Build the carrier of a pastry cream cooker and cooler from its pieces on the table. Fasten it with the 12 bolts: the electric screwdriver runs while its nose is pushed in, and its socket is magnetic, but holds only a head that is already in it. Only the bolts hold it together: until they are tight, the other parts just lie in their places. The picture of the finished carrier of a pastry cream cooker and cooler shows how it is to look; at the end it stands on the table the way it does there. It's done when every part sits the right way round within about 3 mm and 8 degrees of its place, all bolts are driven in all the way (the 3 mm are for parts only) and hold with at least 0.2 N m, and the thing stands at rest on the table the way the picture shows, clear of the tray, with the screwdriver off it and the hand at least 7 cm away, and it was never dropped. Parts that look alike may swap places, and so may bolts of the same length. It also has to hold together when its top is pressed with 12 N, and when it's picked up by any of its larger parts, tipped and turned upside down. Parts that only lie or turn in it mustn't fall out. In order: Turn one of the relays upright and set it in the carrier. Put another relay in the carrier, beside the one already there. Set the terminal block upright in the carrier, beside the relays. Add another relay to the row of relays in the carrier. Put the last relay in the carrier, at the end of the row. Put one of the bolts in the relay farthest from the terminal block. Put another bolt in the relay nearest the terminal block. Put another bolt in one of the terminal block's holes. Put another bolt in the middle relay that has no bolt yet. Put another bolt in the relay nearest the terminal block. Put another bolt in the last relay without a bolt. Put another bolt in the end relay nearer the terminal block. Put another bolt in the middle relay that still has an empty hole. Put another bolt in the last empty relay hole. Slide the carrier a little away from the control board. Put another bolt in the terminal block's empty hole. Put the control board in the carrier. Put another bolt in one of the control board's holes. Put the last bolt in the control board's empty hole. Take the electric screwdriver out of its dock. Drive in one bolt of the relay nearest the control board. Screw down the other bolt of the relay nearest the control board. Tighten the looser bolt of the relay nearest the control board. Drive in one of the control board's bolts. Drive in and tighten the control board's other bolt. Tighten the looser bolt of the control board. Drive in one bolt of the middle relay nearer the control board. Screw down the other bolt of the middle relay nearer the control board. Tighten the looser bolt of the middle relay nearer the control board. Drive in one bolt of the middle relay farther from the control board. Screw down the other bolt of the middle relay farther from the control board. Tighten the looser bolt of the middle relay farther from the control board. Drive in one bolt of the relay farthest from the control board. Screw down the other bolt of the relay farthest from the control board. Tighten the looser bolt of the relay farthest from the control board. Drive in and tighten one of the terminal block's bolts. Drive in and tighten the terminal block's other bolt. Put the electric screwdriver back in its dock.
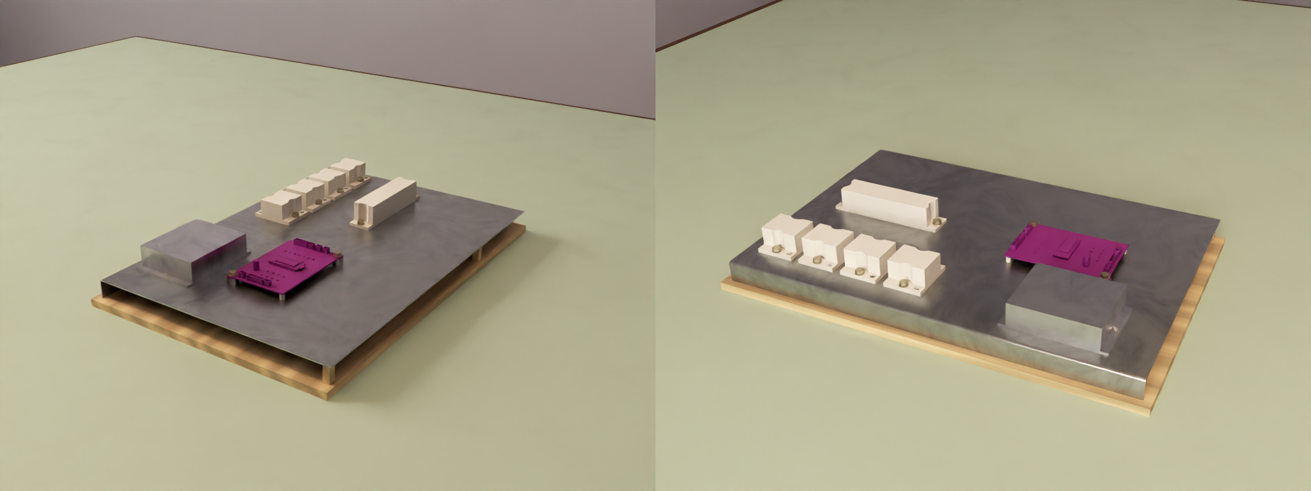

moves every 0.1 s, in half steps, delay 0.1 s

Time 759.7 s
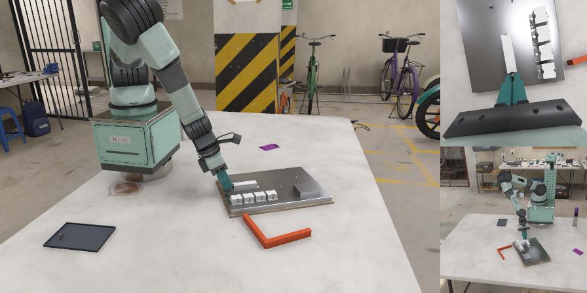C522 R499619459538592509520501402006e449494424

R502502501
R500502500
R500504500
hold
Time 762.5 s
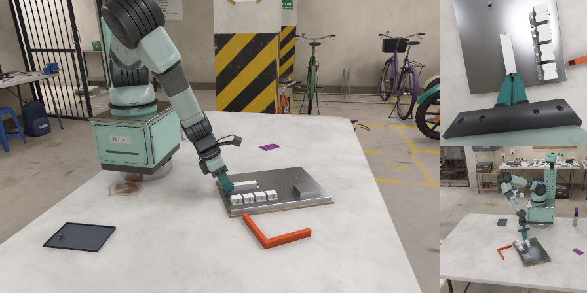C522 R499621459538592509520501402006e450496423

hold
hold
hold
hold
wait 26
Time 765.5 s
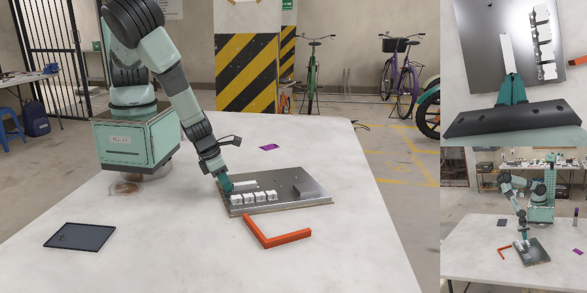C522 R499621459538592509520501402006e450496423

hold
hold
hold
hold
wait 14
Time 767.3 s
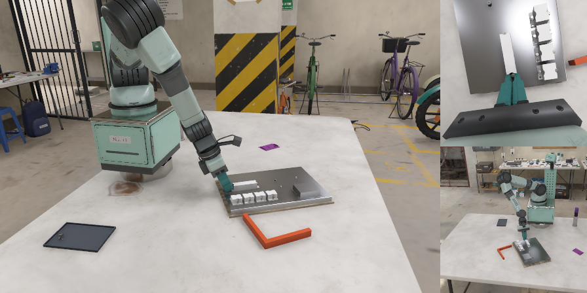C522 R499621459538592509520501402006e450496423

hold
hold
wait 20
R500502500500500500514
R500502500500500500507
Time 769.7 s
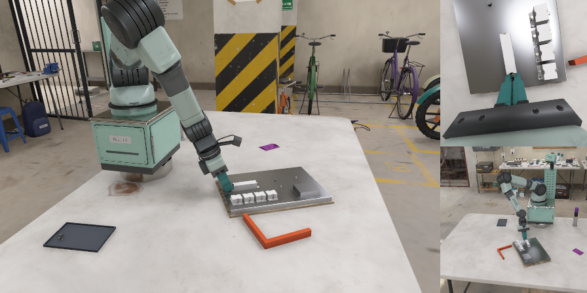C522 R499621459538592509520501402006e450496423

hold
hold
hold
R499496497
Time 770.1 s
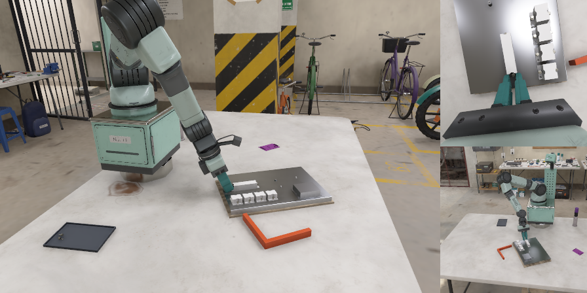C522 R499621459538592509520501402012e450496423

R497488497
R497478503500498500500
R500468506500494500500
R511466515499486502500
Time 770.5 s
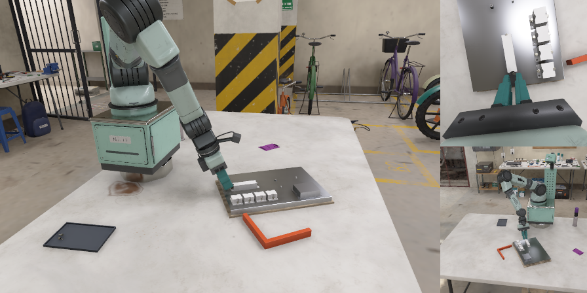C522 R498617460538592509521501402013e449493424

R528472528498478506500
R543480538497470507500
R552484542497464507540
R553484547497462507540
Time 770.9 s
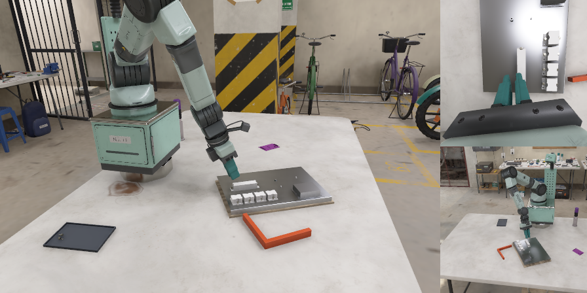C522 R505612466532594514539500408013e458484434

R549482550495462507540
R542486551496464505540
R538490551496464505540
R534492554495462507540
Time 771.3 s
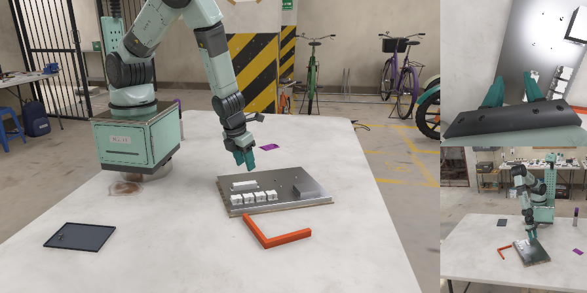C522 R516609478522596519565500424057e476476456

R531492557493462506534
R527498558493462506500
R523500561494464504500
R518500563494464504500
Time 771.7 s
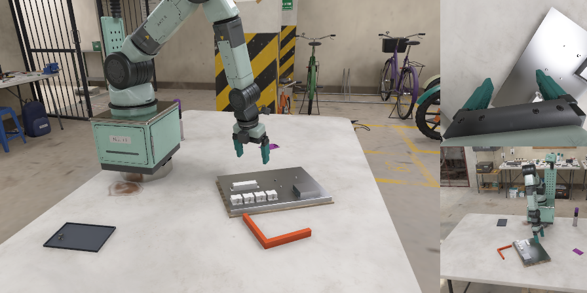C522 R521608489513597520582500443091e484474470

R515500566492462503500
R515502566492462503500
R515504570492462503500
R515506570493464502500
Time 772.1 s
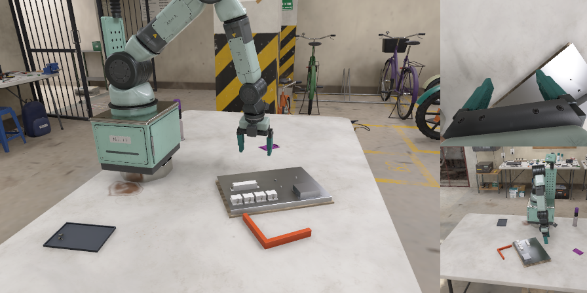C522 R525608503505598517595500467091e490474487

R519506572493462502500
R521506573493464502500
R524508580491462501500
R528510582492462499500
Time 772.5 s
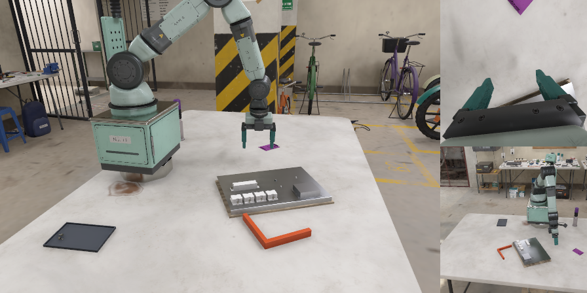C522 R529609519500599512600501495091e494477503

R533514586492462499500
R536518587492464499500
R539520591493464497500
R539518586494466498500
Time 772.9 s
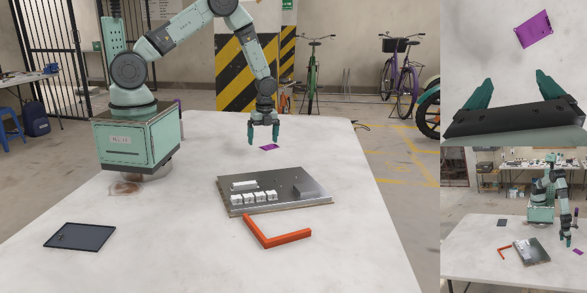C522 R536613537498600506597501523091e496483521

R537516581494468498500
R532514571494474498500
R527514562495478496500
R521520545497482497500
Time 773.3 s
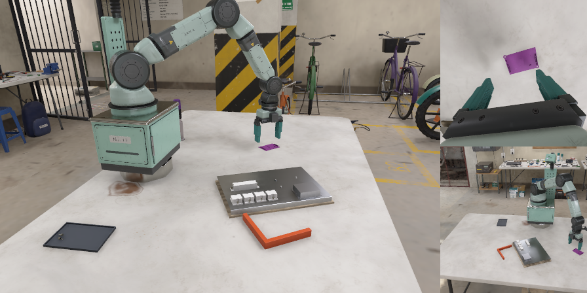C522 R543616554499600501590501543091e497492535

R513526533499486497500
R509526516
R503522508500498500500
R500514500
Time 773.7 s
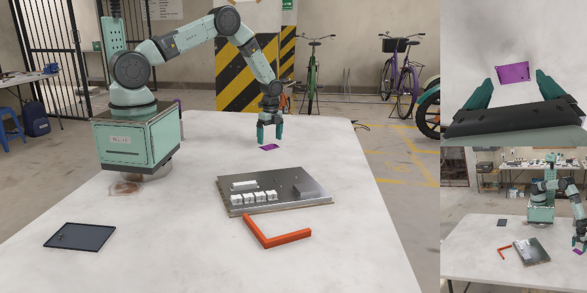C522 R546621559500600500586500551091e498499540

hold
hold
hold
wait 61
R500506500
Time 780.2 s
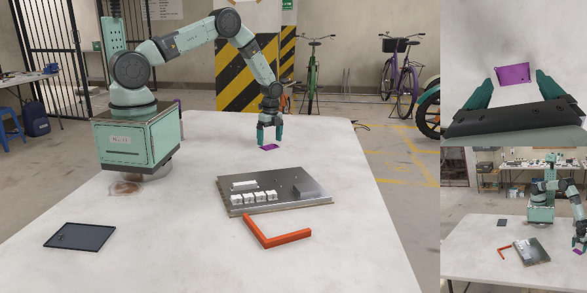C522 R546622559500600500586500551091e498500540

R501512498
R499518497
R498522499
R500520500
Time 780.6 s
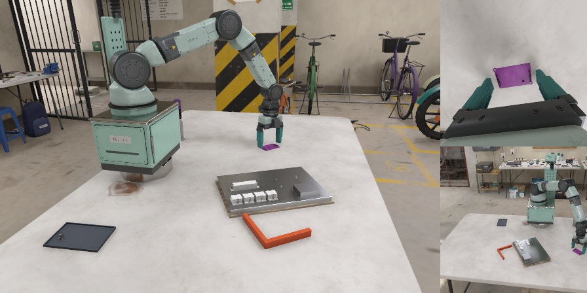C522 R546625559500600500586501551091e499502540

R500514500500500500497
R500506500500500500508
hold
R502500501500500500497
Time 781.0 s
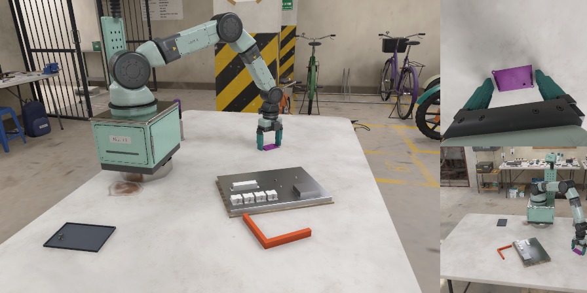C522 R546627559500600500586500551089e499504540

hold
R500500500
R500500500500500500497
hold
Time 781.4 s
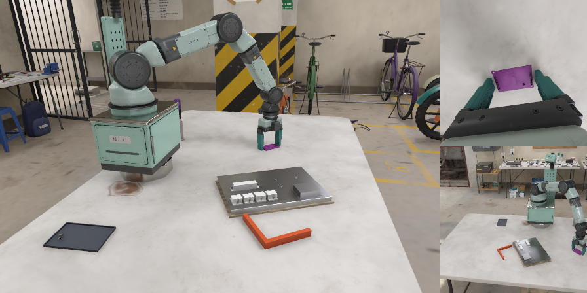C522 R546627559500600500586500551083e500504540

R500500500500500500497
hold
R500500500500500500497
hold
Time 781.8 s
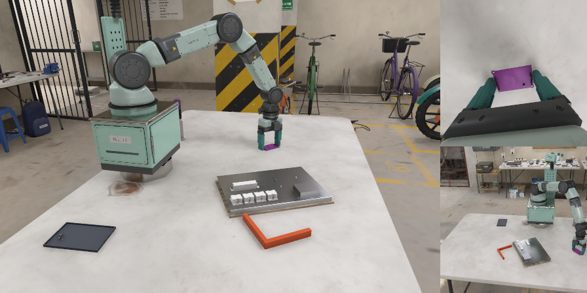C522 R546627559500600500586500551077e500504540

R500500500500500500497
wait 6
Re492500516
hold
hold
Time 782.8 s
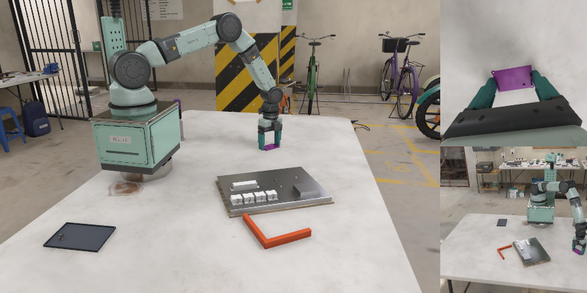C522 R546627559500600500586500551077e499505542

hold
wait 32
R500494500
R501484498
R501470492
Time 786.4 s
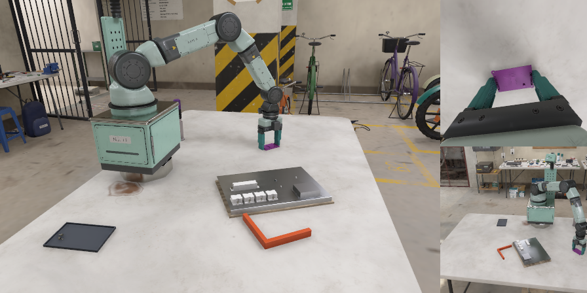C522 R546627559500600500586500551077e498504542

R502460479500502500500
R501456453500504500500
R501458427500508500500
R501464410500510500500
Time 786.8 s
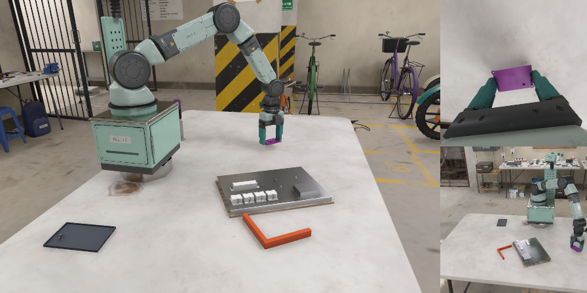C522 R546618552500600500587500549077e497497539

R502470402500510500500
R501474395500510500500
R498480396499510502500
R501484393499512502500
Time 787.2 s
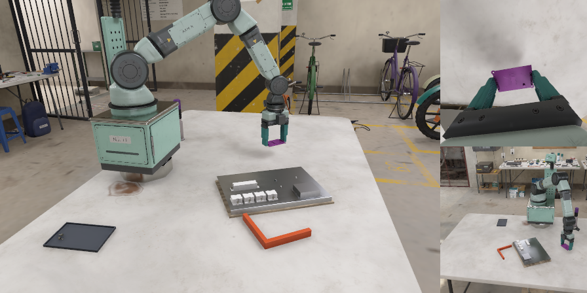C522 R546612531500600500591500542077e498488526

R502488391500512500500
R505492390498510499500
R504496392497510501500
R503498394499512502500
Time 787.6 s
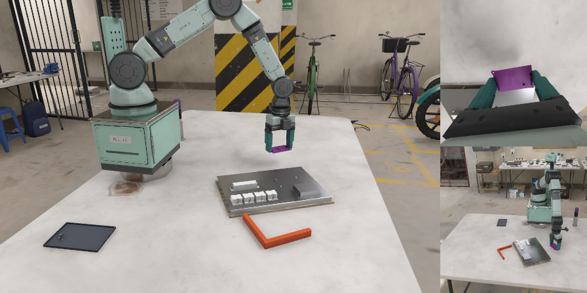C522 R547610508500600500594500535077e499485512

R504498387500512500500
R503502394500510500500
R504508398500510500500
R504512409500510500500
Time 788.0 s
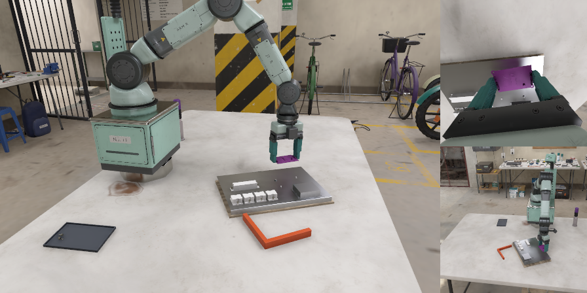C522 R548610485499600500596501527077e500486498

R504514418500510500500
R505518438
R502518456498504499500
R499518476
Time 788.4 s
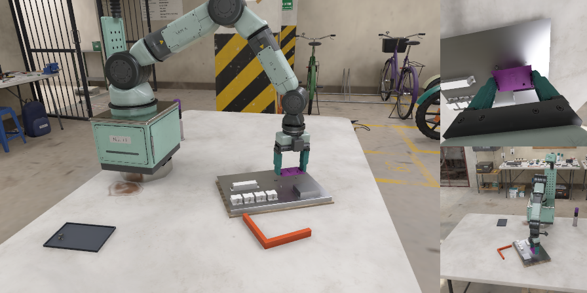C522 R549613469499600500598501521077e501490487

R499516491
R501510498
hold
R500500500
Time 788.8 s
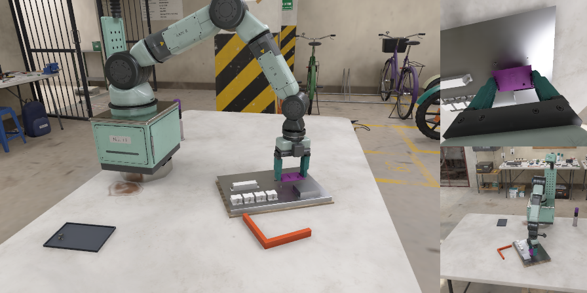C522 R549616467499600499598501521077e502493486

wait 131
R499502502
R499506504
R499512508502502501500
R498516510
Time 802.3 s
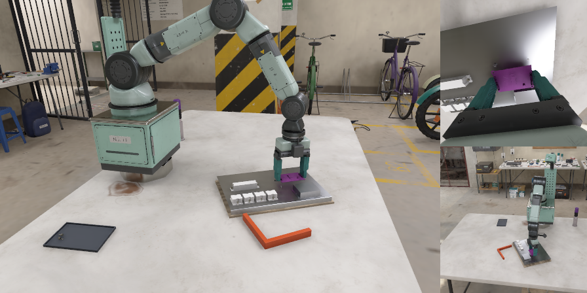C522 R548617467499600499598501520077e502493486

R499518508
R500514506
R499512504
R499508502
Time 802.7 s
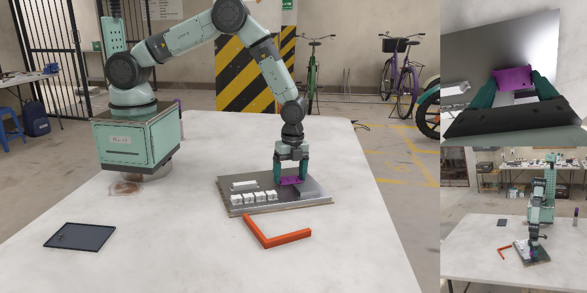C522 R548620469499600500598501520077e503495486

R500506500
hold
hold
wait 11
R500502500500502500508
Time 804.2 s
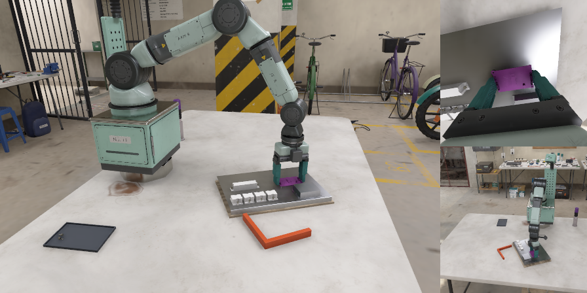C522 R548621469499600500598501520077e504496486

hold
hold
hold
hold
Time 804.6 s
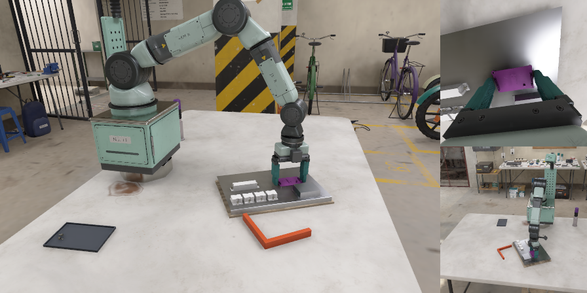C522 R548621469499600500598501519085e504497486

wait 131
R500498500
R500494500
R500486500
R496476499
R489466496498504499500
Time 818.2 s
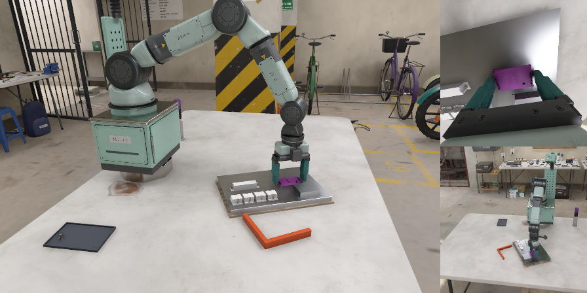C522 R548620469499600500598501519085e503495486

R475460488494510498500
R460458482490516498500
R444454474487524499500
R433452467485530500497
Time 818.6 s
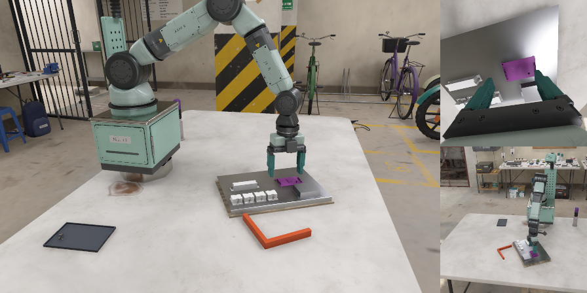C522 R543612467500600496599500512085e499487489

R423450461482532502508
R419452460482532502500
R417454459484534502497
R417456461483534504500
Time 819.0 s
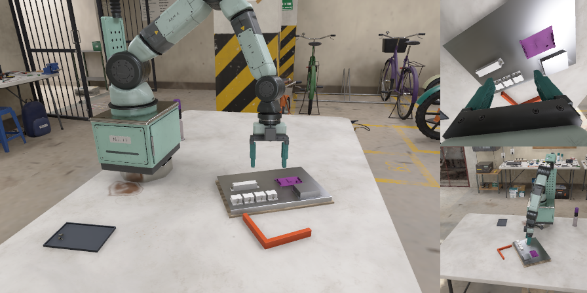C522 R525600458498599483599500486083e491473498

R414460462483532506497
R414466462484532507500
R412476461486534507497
R410486460486534507500
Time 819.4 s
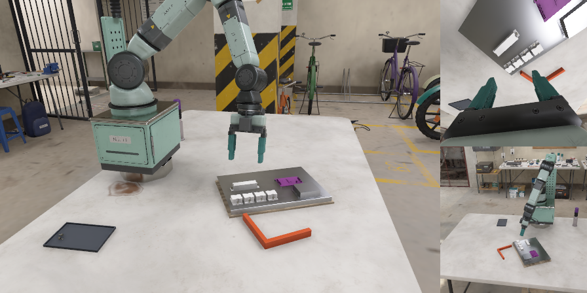C522 R509593451490596474594500465075e487469503

R408494461486534507497
R403498462487536510500
R403502462489534511497
R402508459490534509500
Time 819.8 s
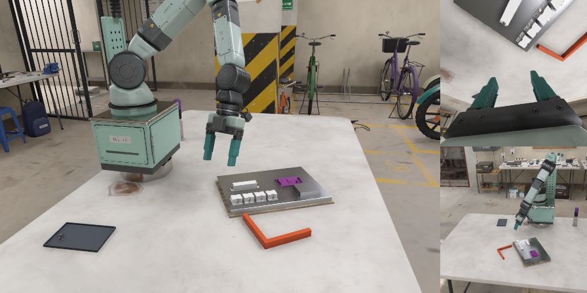C522 R489591442478593470582500442069e488470505

R400512460490536509497
R404516464489534511500
R404518466491534512497
R401522467493534512500
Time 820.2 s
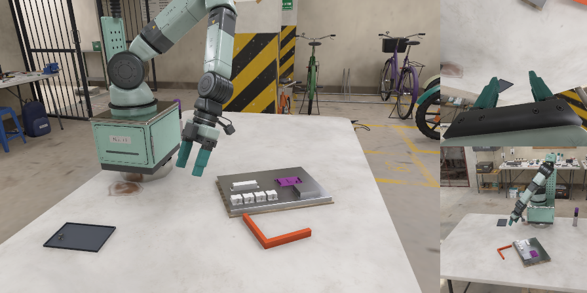C522 R466594433462588471562501421060e494477497

R402522470493534512497
R403522473493534512500
R403524473493534512497
R405524473494534515500
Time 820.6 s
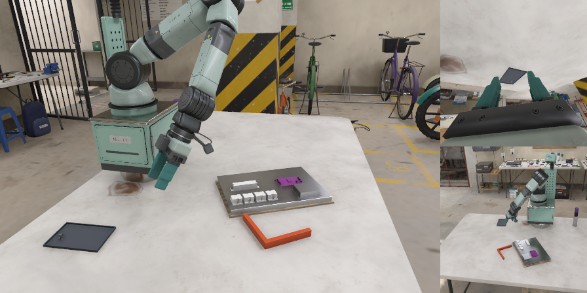C522 R447598428449583477542501409057e498485487

R401524474496534516497
R400524476496532516500
R399524477496532516497
R400526482498534516500
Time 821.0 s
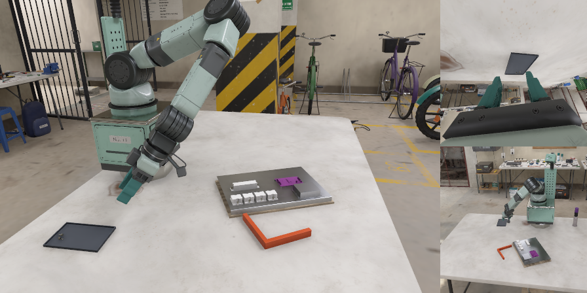C522 R426603422436576489518501402051e500499470

R396526485500534517497
R398524486500530517500
R409520486500528515497
R418518485500526515500e464564434
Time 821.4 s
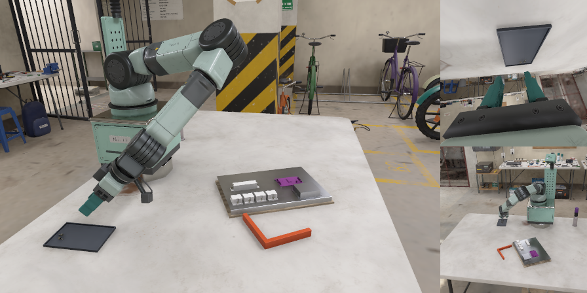C522 R404609418426567505494501400045e496515452

R432518488501522513497
R443518492503518510500
R457520494502512507497
R472526493500508504500
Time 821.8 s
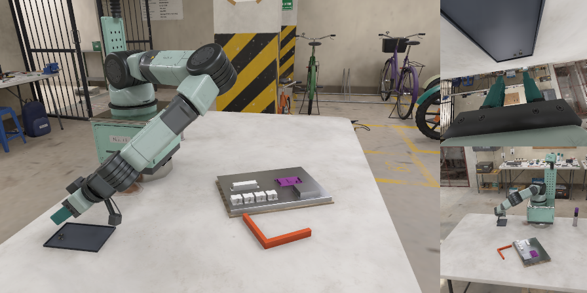C522 R389613416422560520476501403039e488528440

R486526497501506503497
R496520499
R500510500500500500497
R500504500
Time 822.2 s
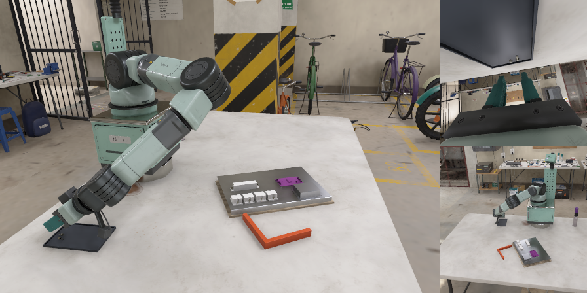C522 R385617415422558524472501404033e485535437

R500500500500500500497
hold
R500500500500498500497
hold
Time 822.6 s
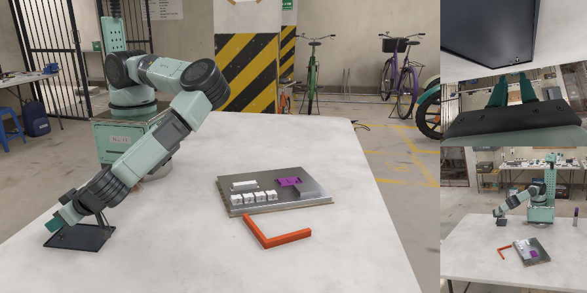C522 R385618415422558524472501404027e485535437

R500500500500500500497
hold
R501500498500500500497
hold
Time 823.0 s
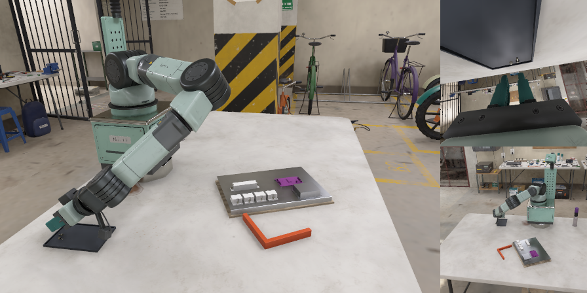C522 R385618415422558523472501404021e485535437

R500500500500500500497
hold
R500500500500500500497
hold
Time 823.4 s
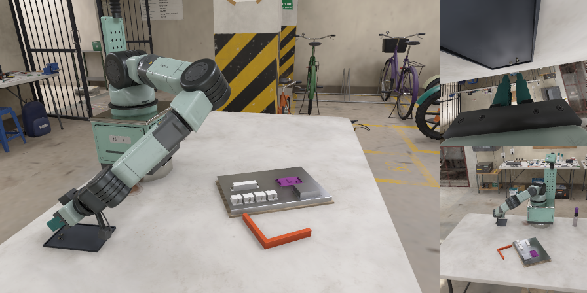C522 R385618415422558523472501404015e485535437

hold
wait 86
R497506501
R497514501
R498522499
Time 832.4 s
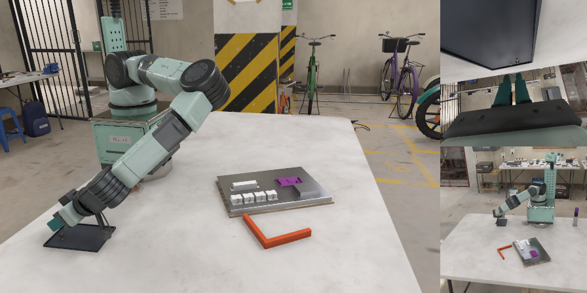C522 R385619415422558523472501404012e485536437

R498524499
R498520499
R500514500
hold
